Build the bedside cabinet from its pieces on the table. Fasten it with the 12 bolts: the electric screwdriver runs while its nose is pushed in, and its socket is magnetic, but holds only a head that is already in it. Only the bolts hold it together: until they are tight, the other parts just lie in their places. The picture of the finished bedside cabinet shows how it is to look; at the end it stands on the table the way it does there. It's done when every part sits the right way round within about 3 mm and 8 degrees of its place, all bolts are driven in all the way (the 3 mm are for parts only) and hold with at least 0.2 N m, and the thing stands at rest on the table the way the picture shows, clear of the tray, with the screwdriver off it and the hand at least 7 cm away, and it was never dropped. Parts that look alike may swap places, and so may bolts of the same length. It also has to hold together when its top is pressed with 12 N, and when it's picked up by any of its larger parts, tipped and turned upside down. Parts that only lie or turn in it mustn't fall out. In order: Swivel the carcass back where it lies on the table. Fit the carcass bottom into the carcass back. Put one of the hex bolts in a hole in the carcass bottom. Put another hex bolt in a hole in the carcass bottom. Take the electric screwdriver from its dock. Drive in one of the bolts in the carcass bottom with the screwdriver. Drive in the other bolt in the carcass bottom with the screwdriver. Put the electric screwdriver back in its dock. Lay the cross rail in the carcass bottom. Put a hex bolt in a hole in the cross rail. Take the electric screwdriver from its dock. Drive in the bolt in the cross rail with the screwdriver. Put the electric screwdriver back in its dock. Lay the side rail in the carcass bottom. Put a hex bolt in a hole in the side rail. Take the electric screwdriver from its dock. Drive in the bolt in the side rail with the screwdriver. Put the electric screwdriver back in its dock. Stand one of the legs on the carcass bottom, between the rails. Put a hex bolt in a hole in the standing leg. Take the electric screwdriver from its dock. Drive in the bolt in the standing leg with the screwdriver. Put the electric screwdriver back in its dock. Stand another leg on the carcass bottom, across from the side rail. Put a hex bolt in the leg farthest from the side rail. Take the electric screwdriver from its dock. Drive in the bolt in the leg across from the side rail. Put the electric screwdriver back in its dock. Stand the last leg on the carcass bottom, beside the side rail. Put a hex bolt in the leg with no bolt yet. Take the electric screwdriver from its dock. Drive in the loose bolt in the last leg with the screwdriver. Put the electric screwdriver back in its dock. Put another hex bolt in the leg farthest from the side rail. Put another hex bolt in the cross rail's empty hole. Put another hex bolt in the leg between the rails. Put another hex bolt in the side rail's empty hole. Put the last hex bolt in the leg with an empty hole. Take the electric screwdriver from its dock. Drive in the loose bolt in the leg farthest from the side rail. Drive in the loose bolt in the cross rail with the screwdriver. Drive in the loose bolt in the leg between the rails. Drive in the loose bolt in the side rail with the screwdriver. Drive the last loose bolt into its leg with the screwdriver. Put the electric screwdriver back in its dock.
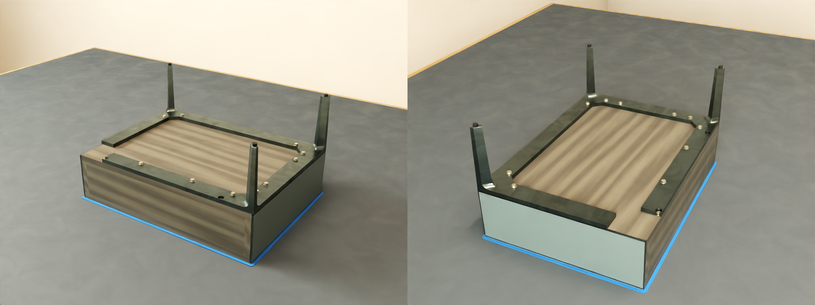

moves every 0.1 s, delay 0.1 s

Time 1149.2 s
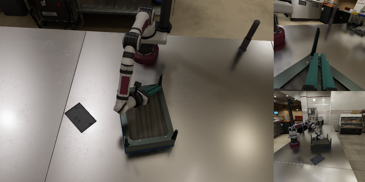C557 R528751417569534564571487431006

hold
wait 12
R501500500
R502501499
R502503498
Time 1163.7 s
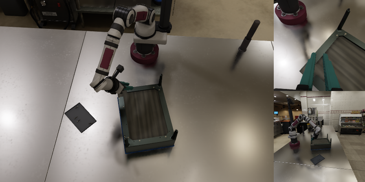C557 R488748413541580543570502429017

R450514489489504517500
R451514488489504517500
R453514488488504517500
R453515488488505516500
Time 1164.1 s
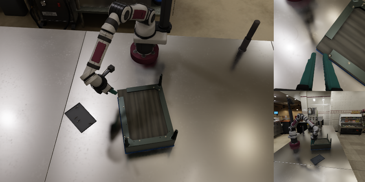C557 R467753409524593528565506424017

R453517489488505516500
R452519490488505516500
R451520491487505516500
R451522491487505515500
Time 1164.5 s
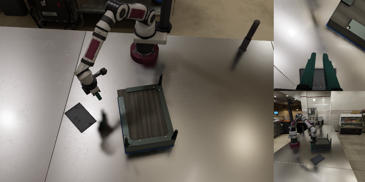C557 R448761404505599510558506419017

R454523492487505514500
R460522492488504513500
R469518494491504511500
R478512495493503508500
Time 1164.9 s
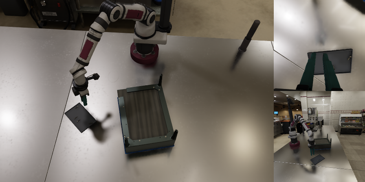C557 R430770401487599494552502414017

R486507497496501505500
hold
R498501500499500501500
R500500500
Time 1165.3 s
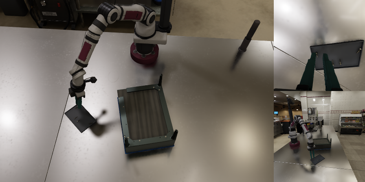C557 R425772400482598490550501413017

hold
hold
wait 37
R499502500501500499500
R498504500503499496500
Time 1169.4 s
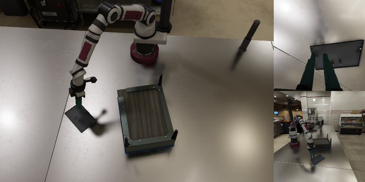C557 R425772400482598490550500413017

R498507501505499492500
R499510502506498489500
R499510502506498489500
R499508501504499492500
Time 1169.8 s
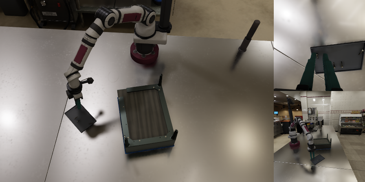C557 R425775401494600497552500415017

R499505500502500496500
hold
hold
R500500500500500500500
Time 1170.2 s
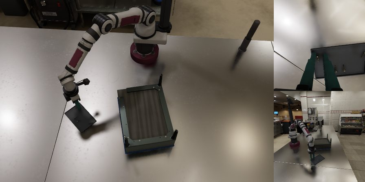C557 R424777401500600500552500415017

hold
hold
R500500500500500500492
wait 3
R500501500499500503500
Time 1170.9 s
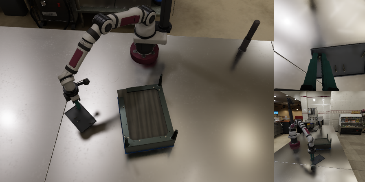C557 R424777401500600500552500415009

R500501500496500508500
R499501500493500511500
R499501501492500512500
R500501501494500509500
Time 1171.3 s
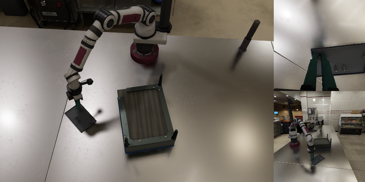C557 R424778401486599491552500415009

R501500501497500505500
R500501501
hold
hold
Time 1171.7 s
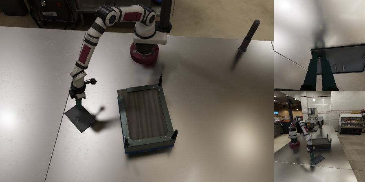C557 R424778401481598488552500415009

hold
R500501500501500500491
hold
hold
hold
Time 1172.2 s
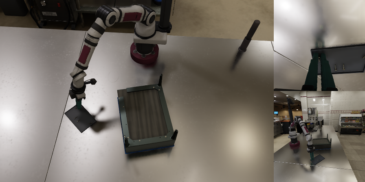C557 R424778401481598489552501415006

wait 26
R500500501
R500497501
R500493501500501499500
R502488500500502498500
R504485499500503497500
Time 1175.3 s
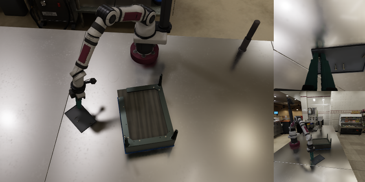C557 R424776401482598489552501415006

R508483498501505495500
R512483497502507493500
R518486497502510490500
R522489495502512487500
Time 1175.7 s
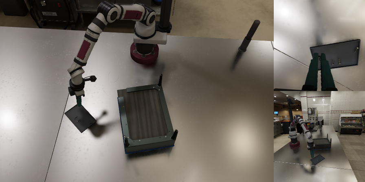C557 R427769401487599492546498411006

R525492493502512486500
R526494492502512486500
R527495491502512485500
R527495489502511484500
